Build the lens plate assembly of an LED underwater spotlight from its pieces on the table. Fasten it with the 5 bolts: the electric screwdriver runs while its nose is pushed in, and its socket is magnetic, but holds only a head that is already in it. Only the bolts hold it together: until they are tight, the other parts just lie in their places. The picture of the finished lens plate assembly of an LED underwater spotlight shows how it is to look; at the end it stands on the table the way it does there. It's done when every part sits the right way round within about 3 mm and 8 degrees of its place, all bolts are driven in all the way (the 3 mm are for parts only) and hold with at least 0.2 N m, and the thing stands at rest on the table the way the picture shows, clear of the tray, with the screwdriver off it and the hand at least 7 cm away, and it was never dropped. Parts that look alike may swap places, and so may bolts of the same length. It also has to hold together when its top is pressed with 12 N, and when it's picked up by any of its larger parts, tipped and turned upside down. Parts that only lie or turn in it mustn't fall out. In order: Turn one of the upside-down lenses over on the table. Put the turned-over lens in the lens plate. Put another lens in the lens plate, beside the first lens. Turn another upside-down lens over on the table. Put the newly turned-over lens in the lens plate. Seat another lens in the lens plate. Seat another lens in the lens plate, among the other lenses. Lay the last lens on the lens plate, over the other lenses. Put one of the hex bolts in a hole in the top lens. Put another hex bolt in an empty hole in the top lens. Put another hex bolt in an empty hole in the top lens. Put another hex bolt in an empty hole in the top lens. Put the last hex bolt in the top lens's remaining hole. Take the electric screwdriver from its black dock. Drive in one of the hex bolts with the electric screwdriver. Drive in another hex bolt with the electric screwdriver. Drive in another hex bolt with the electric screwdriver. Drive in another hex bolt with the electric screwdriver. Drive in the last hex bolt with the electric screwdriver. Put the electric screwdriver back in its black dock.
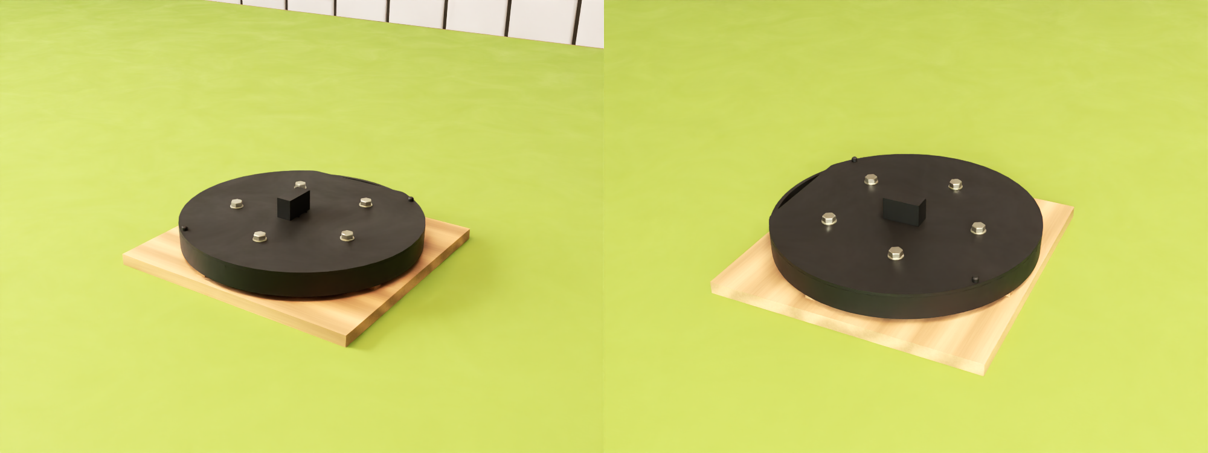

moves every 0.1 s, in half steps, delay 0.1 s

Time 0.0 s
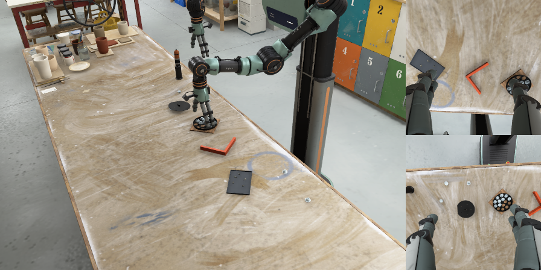C535 R481692724500600500546500411126t500425646i512574647m488574647e504566760 L485720602500600500453500588126t500575645i512426647m488426647e560669628

R504498499 L504498499
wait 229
R503498499
R504498495496500501500
R506498489490502499500
R506498481484504497500
R506498477480504497500
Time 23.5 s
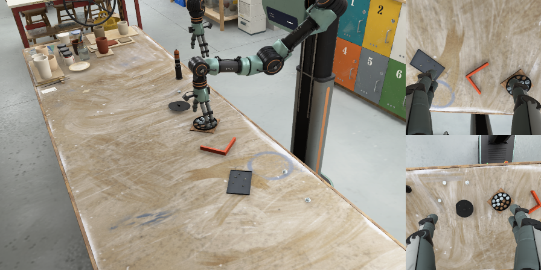C535 R482692723501600496546497411126t500425646i512574647m488574647e505567762 L485720602500600500453500588126t500575645i512426647m488426647e560669628

R504496470477504499500
R502492463472506497500
R497488457466508499500 L503498499
R492486455464510501500
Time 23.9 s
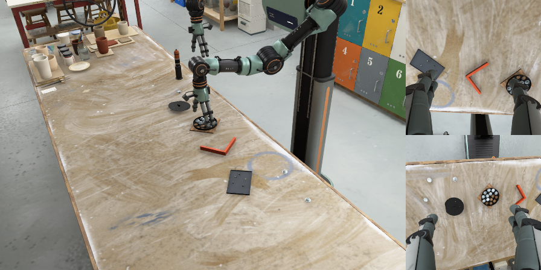C535 R482691716502598480542481411126t500425646i512574647m488574647e505569767 L485720602500600500453500588126t500575645i512426647m488426647e560669628

R486480453461514504500
R477476456458516507500
R469470460457518509500
R460466468458522513500
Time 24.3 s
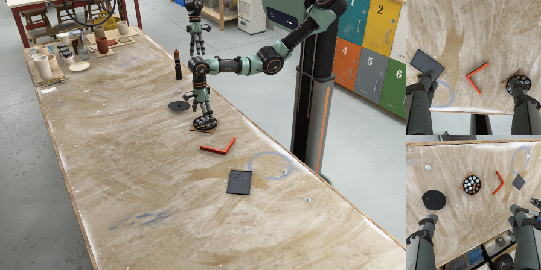C535 R478688706497589454535458416126t500425646i512574647m488574647e505575777 L485720602500600500453500588126t500575645i512426647m488426647e560669628

R451464475459528516500
R441464487461534516500
R435466504465536518500
R430472519469542517500e524570561
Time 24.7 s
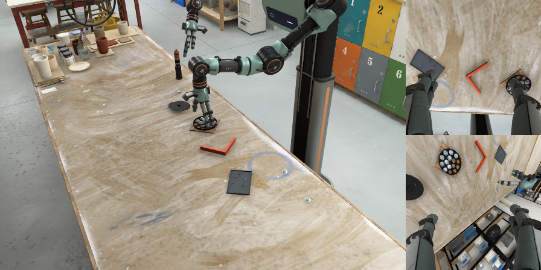C535 R466681700478571433525438426126t500425646i512574647m488574647e508585790 L485719602500600500453500588126t500575645i512426647m488426647e560669628

R431482536476546515500
R434494554483550513500
R442510567489552507500
R460528575496550499500
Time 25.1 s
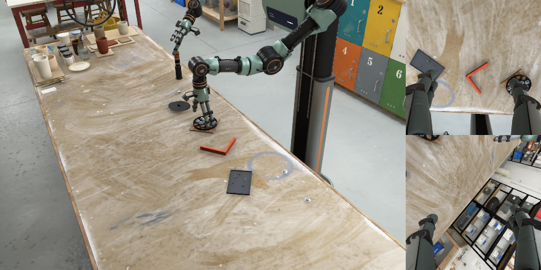C535 R450677706450555433510427433126t500425646i512574647m488574647e514600801 L485720602500600500453500588126t500575645i512426647m488426647e560669628

R475546582503548492500e542592539
R495560578508542484500e544594534
R511564569504540476500e543592523
R516556554495542471500
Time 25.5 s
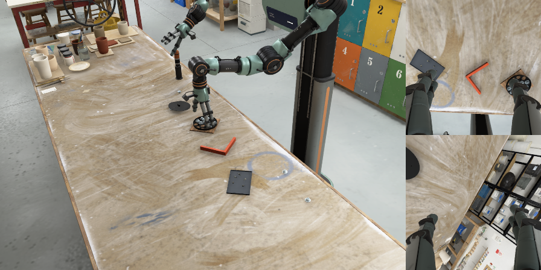C535 R443687722434558453483427433126t500425646i512574647m488574647e522618809 L485719602500600500453500588126t500575645i512426647m488426647e560669628

R517542537489542469500
R527540520484538465500
R539542503483532463500
R537540496485530463500
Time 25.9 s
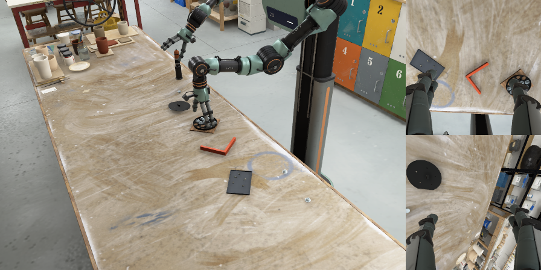C535 R447698731437571467450431448126t500425646i512574647m488574647e530636811 L485719602500600500453500588126t500575645i512426647m488426647e560669628

R517526506489538469500
R499516521494546475500
R494510525495548477500
R497510520497546478500
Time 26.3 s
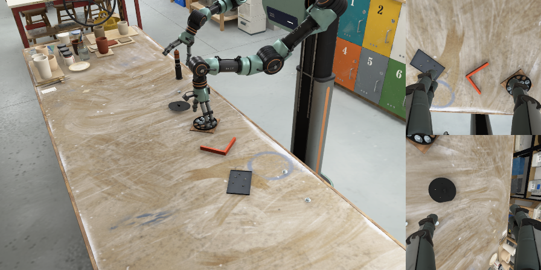C535 R451705732447581476424442471126t500425646i512574647m488574647e534653806 L485719602500600500453500588126t500575645i512426647m488426647e560669628

R505508510497542478500
R511508504497540478500
R515506499496538480500
R517504493496534480500
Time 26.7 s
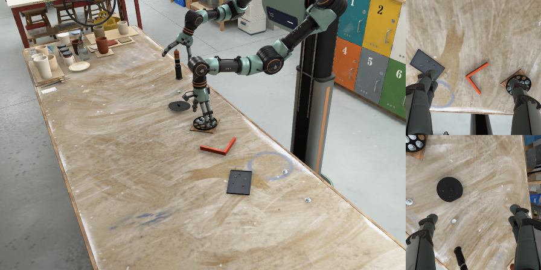C535 R451708735456589489411455498126t500425646i512574647m488574647e534665797 L485720602500600500453500588126t500575645i512426647m488426647e560669628

R518502489498528480500
R519500487497524482500
R520498485497522484500
R518496485499520485500
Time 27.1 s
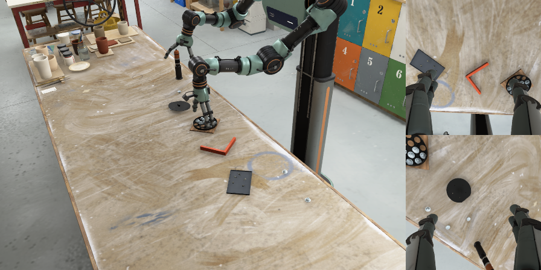C535 R454709733467594495407469519126t500425646i512574647m488574647e532673787 L485720602500600500453500588126t500575645i512426647m488426647e560669628

R517496487498516487500
R515494488499512489500
R514494490499510491500
R511496491500508494500
